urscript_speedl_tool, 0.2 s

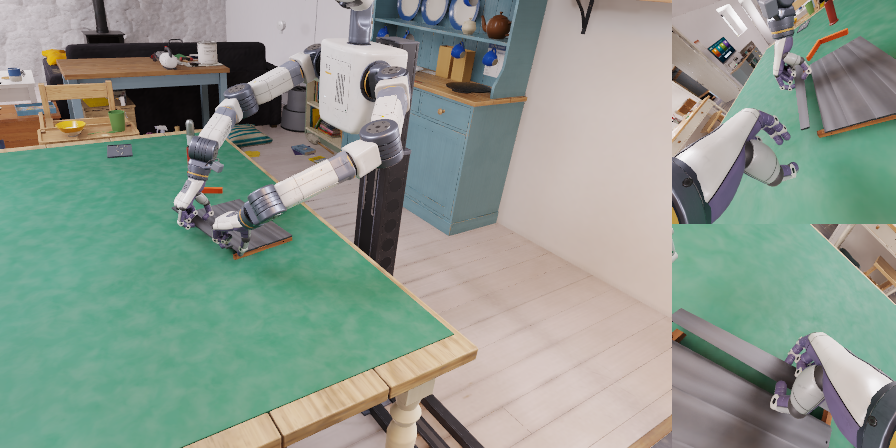R -363 695 1274, 29 96 7, -72 26 -65, 16, tips 17 26 107, 17 68 107, 6 45 63, -10 43 56, -22 42 51. L -228 651 1084, -11 98 13, 84 17 -52, 36, tips 15 -21 125, 23 -72 125, 6 -73 126, -10 -40 66, -21 -39 60. Base. Camera 733, 3 46 89, 100 -6 0

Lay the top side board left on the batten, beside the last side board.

speedl(in_tool([0.000, -0.002, 0.003, 0.00, 0.00, 0.00]), a=5) # right
rq_move(254) # right
set_thumb([0.000, 0.000, 0.000]) # right
set_index([0.000, 0.000, 0.000]) # right
set_middle([0.000, 0.000, 0.000]) # right
set_ring([0.000, 0.000, 0.000]) # right
set_little([0.000, 0.000, 0.000]) # right
speedl(in_tool([0.000, 0.000, 0.000, 0.00, 0.00, 0.00]), a=5) # left
rq_move(160) # left
set_thumb([0.000, 0.000, 0.000]) # left
set_index([0.000, 0.000, 0.000]) # left
set_middle([0.000, 0.000, 0.000]) # left
set_ring([0.000, 0.000, 0.000]) # left
set_little([0.000, 0.000, 0.000]) # left
set_base([0.000, 0.000, 0.00])
